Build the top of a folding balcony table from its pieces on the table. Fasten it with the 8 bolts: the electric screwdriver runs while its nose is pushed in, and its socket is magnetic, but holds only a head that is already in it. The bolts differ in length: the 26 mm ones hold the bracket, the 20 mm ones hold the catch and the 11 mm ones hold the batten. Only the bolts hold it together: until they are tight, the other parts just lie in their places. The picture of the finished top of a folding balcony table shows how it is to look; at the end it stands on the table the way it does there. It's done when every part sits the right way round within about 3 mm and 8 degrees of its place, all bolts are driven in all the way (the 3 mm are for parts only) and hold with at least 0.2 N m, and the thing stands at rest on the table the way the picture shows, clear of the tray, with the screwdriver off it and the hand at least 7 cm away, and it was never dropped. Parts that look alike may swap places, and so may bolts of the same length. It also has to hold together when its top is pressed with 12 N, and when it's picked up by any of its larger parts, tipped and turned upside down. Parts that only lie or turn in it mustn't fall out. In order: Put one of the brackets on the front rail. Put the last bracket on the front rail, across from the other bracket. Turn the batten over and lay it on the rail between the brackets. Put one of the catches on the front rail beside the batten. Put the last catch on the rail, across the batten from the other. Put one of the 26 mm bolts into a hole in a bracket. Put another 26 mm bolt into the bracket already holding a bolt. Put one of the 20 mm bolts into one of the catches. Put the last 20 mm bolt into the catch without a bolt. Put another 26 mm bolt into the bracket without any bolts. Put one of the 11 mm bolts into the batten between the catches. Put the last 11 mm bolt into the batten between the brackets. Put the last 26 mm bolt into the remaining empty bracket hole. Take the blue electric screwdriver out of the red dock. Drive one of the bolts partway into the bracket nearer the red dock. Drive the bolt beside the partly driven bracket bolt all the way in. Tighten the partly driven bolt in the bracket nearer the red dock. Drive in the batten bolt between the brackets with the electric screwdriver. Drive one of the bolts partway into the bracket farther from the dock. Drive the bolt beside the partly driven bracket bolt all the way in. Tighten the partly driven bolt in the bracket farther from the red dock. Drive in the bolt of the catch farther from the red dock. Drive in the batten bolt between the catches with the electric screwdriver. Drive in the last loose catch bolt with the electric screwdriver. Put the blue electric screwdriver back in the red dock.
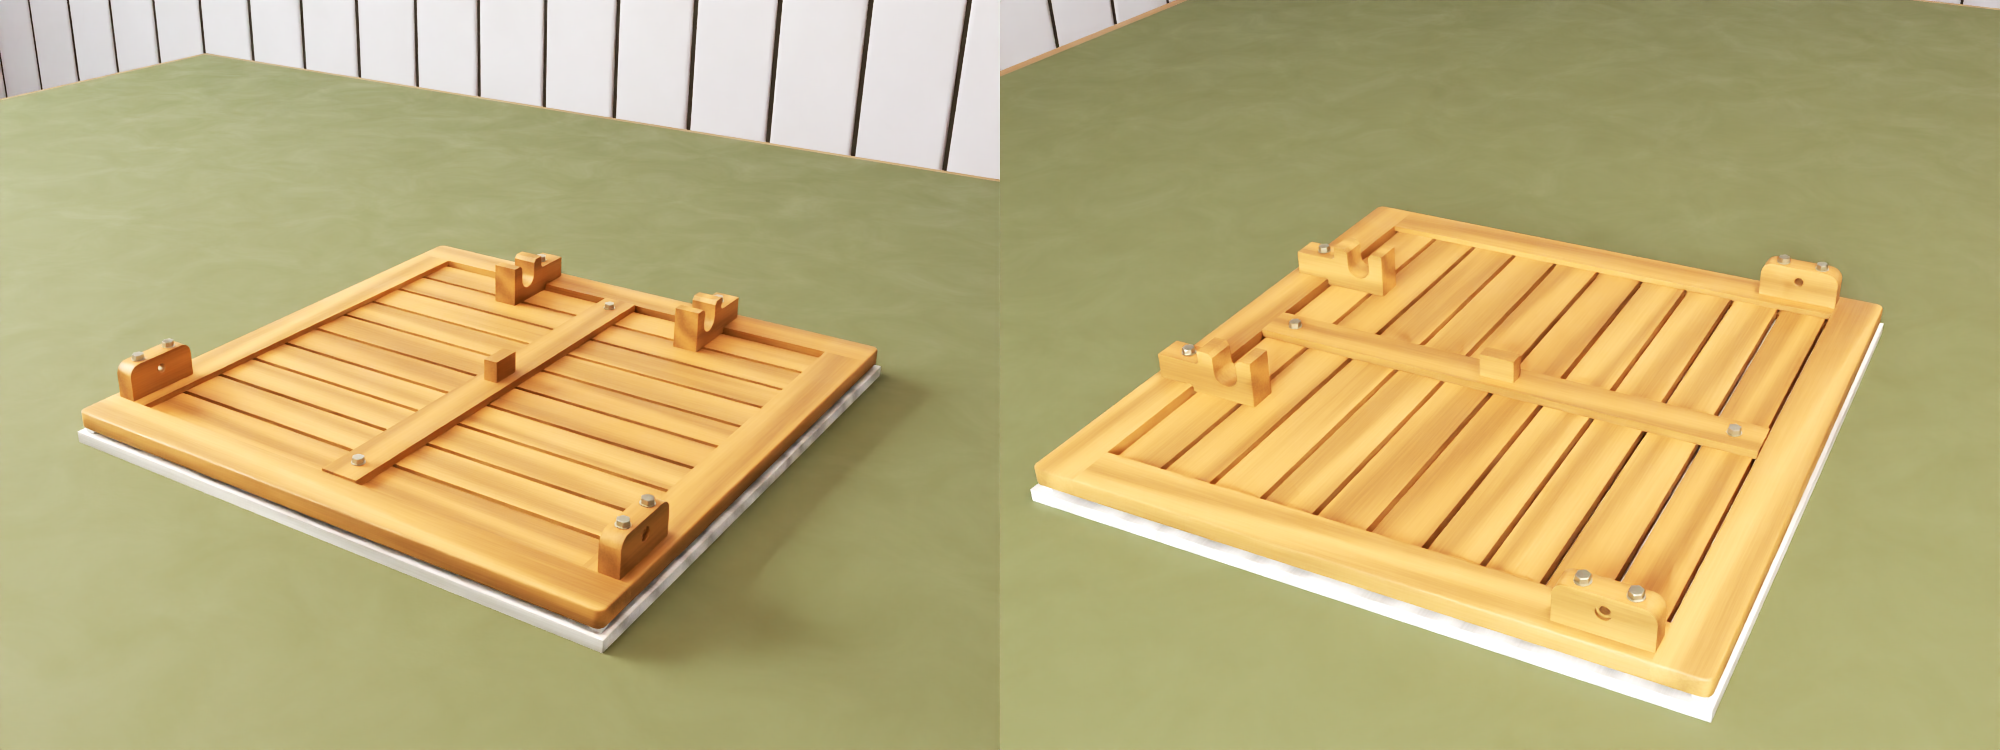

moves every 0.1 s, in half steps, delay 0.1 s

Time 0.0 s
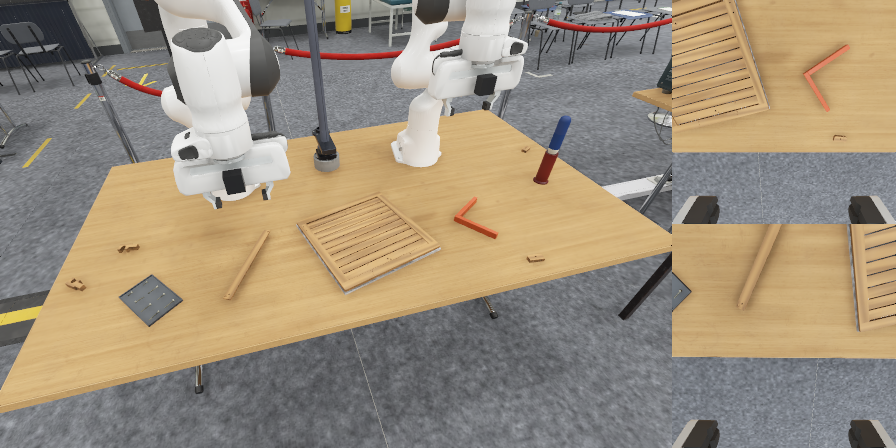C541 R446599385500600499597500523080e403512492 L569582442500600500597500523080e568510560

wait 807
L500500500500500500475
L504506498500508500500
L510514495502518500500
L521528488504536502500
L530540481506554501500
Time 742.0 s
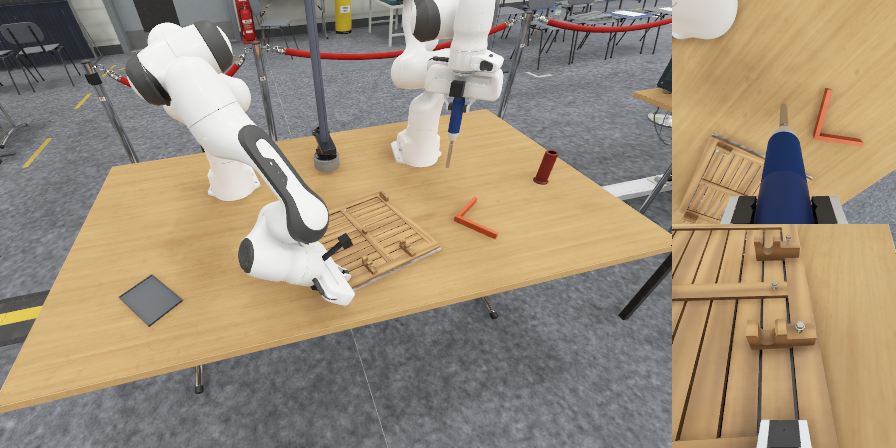C541 R496669397571563532542498409000e414548442 L576602488501600500584499446033e567534607

L388504483498494504500
L390506483500494504500
L396508482500494504500
L402512484500494502500
L408512485498494502500
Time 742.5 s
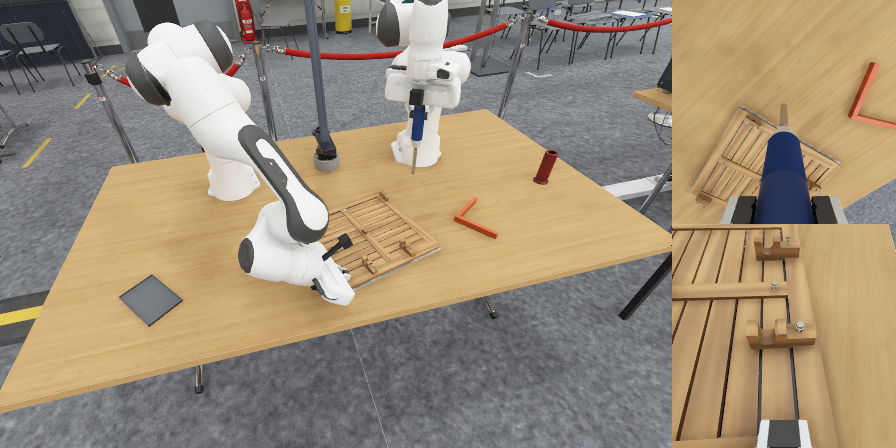C541 R496669397571563532542498409000e414548442 L549604484501600500588499453033e572527600

L418514488
L435518490500498504500
L449520493
L457520494
L463518494
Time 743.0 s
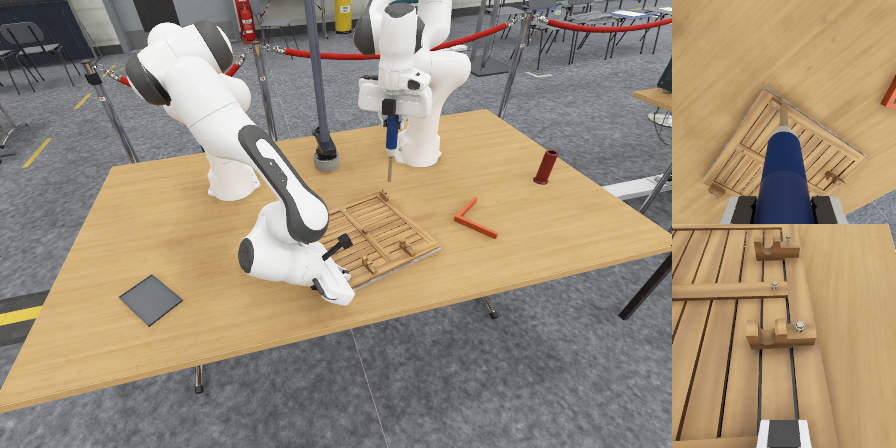C541 R496669397571563532542498409000e414548442 L531609482500600500589500455033e571520589

L473514495
L483508496
L492502499
hold
hold
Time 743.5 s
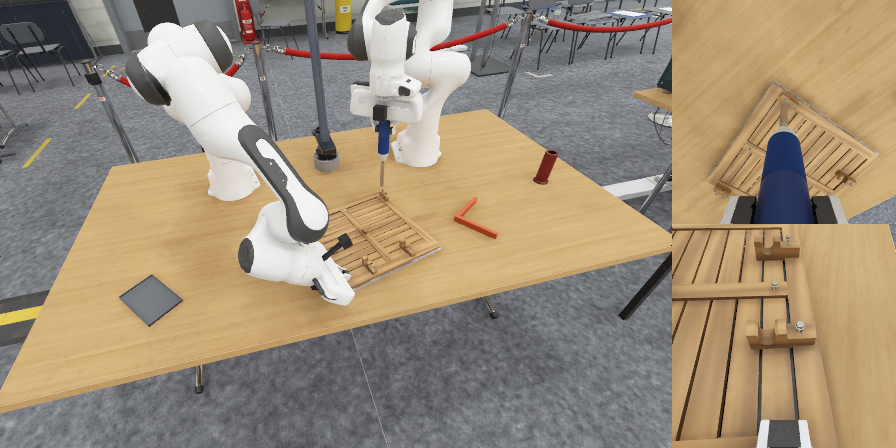C541 R496669397571563532542498409000e414548442 L527612481500600500589500455033e570517584

L500500498
hold
hold
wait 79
L502500502
L502504504
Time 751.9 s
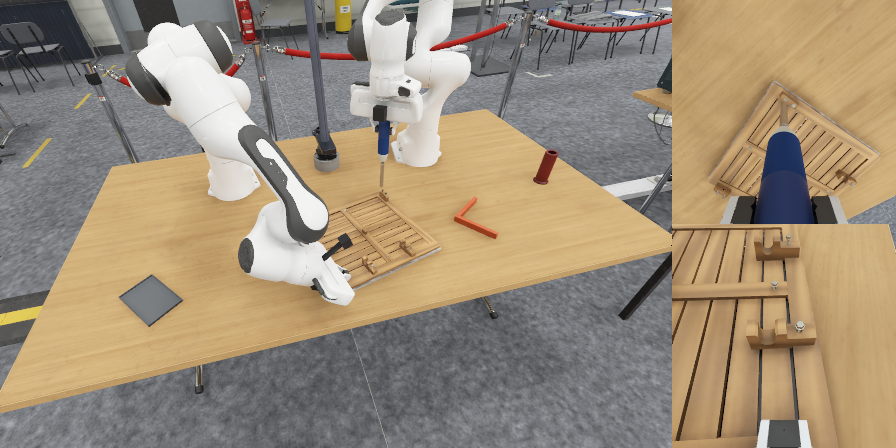C541 R496669397571563532542498409000e414548442 L527612481500600500589500455033e570517584

L504510504
L507512505
L505512506
L502510504
L502510502
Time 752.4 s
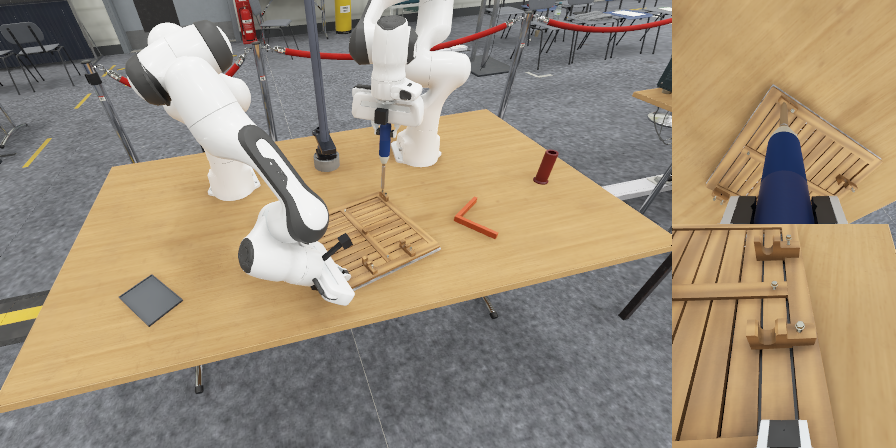C541 R496669397571563532542498409000e414548442 L528615482500600500589500455033e570517584

L502508500
L500506498
L498506498
L500508500
L500508502
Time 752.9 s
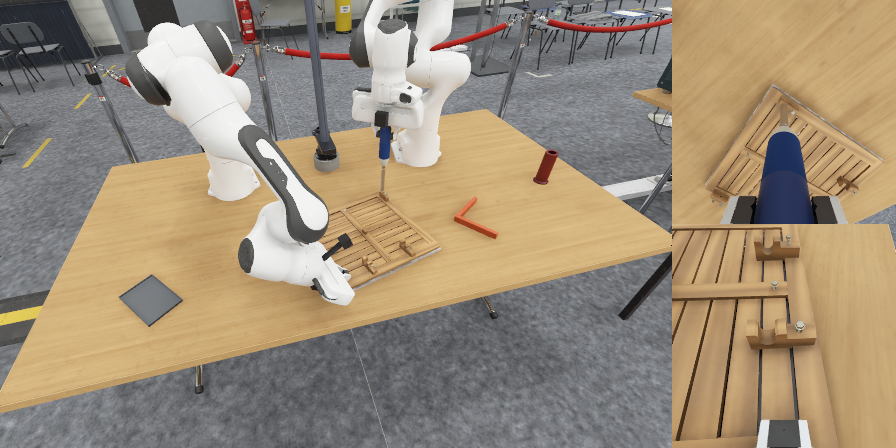C541 R496669397571563532542498409000e414548442 L528617482499600500589501455033e570517583

L500508502
hold
hold
hold
hold
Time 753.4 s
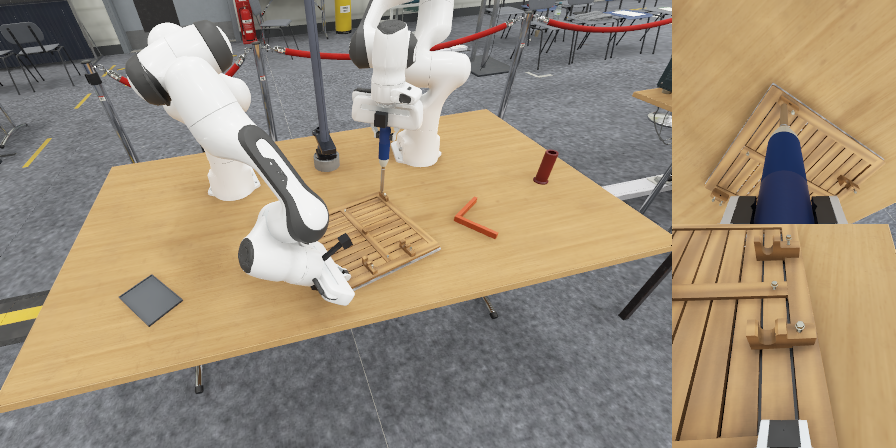C541 R496669397571563532542498409000e414548442 L527617482499600499589501455033e570517583

hold
hold
hold
hold
hold
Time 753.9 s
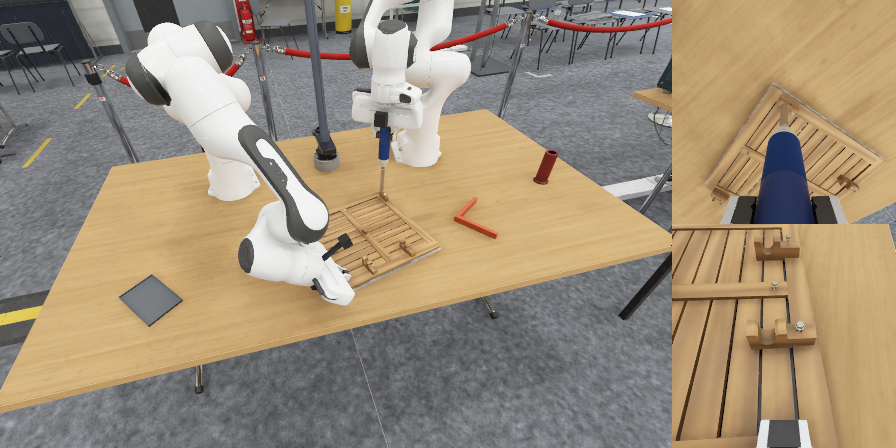C541 R496669397571563532542498409000e414548442 L527617482499600499589501455033e570517583

hold
hold
hold
hold
hold
hold
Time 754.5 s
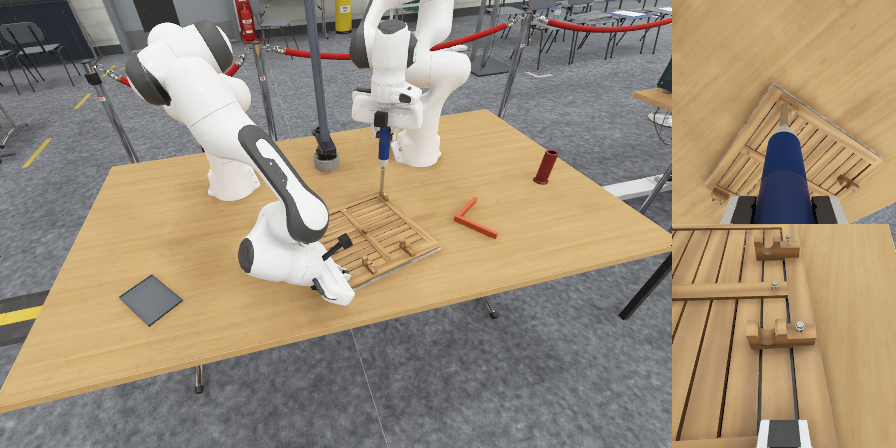C541 R496669397571563532542498409000e414548442 L527617482499600499589501455033e570517583

hold
hold
hold
hold
L502504504
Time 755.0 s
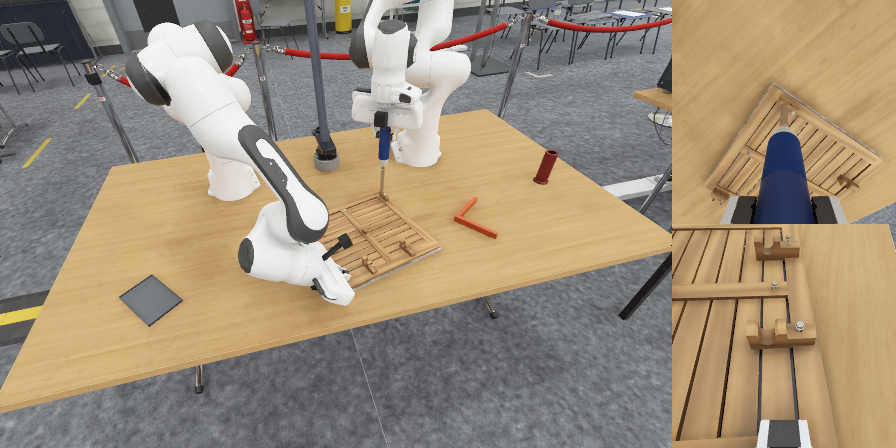C541 R496669397571563532542498409000e414548442 L527617482499600499589500455033e570517583

L502500504
L502494504
L502486502
L502480498
L499476494
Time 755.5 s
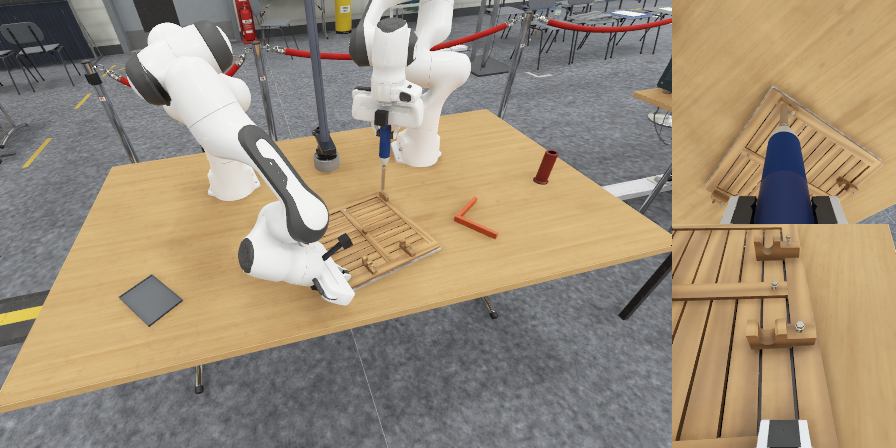C541 R496669397571563532542498409000e414548442 L528615482500600500589500455033e570517583

L497482494
L497488494
L498494496
hold
hold
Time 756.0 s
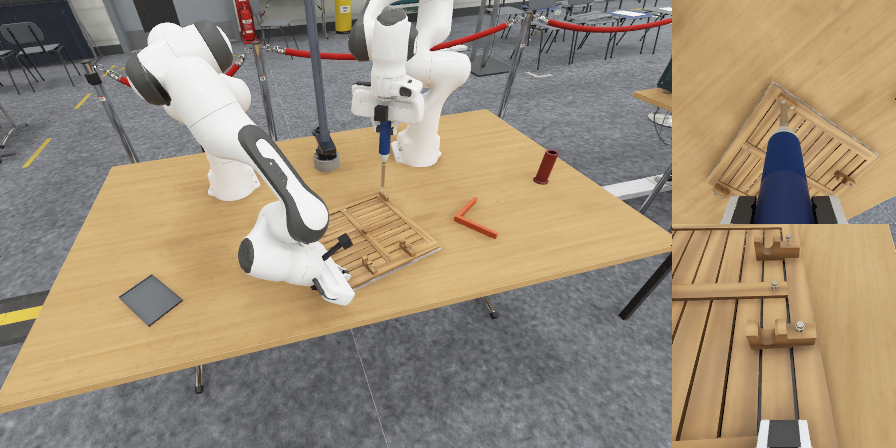C541 R496669397571563532542498409000e414548442 L527612481500600500589500455033e570517584

L500498500
hold
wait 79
L500502500
L500506502
L500512504
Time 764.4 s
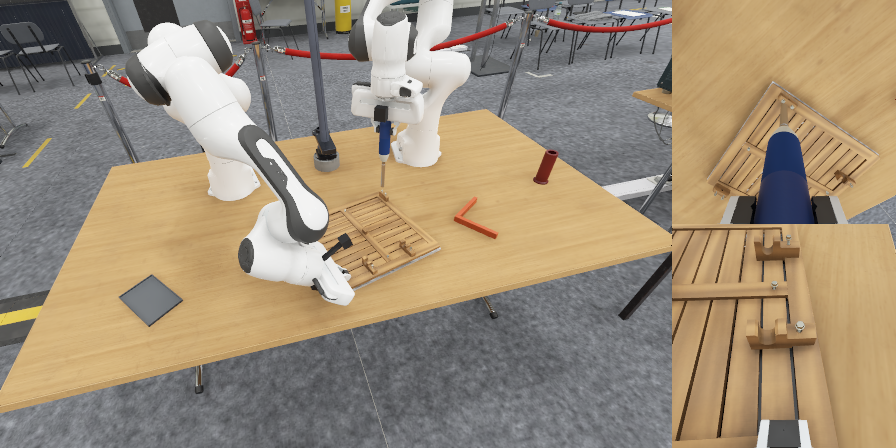C541 R496669397571563532542498409000e414548442 L527613481500600500589500455033e570517584

L500514504
L500514502
L500508500
L500506500
L500504500
